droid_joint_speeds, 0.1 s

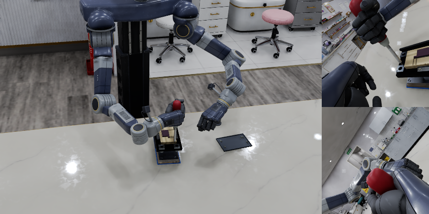R joints 14 38 -31 58 116 -92 1, 448 25 274, -77 62 11, 63 77 8, 0, tips 35 63 103, 19 36 71, 6 36 68, -9 32 63, -22 31 60. L joints 52 59 -82 82 99 -54 -53, 533 109 154, 10 -27 -96, -36 89 -29, 5, tips 18 -32 106, 18 -62 108, 6 -43 74, -10 -40 66, -22 -39 60. Torso joints 590. Base. Camera 1620 -558 1149, -76 32 -57, 38 93 2

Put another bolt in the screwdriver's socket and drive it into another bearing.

[0.00, -0.03, 0.00, -0.03, -0.01, -0.02, -0.05, 1.00, 0.000, 0.000, 0.000, 0.012, 0.001, 0.000, 0.000, 0.000, 0.000, 0.000, 0.000, 0.000, 0.000, 0.000, 0.000, 0.00, 0.00, 0.00, 0.00, 0.00, 0.00, 0.00, 0.95, 0.000, 0.000, 0.000, 0.000, 0.000, 0.000, 0.000, 0.000, 0.000, 0.000, 0.000, 0.000, 0.000, 0.000, 0.000, 0.000, 0.000, 0.000, 0.00]
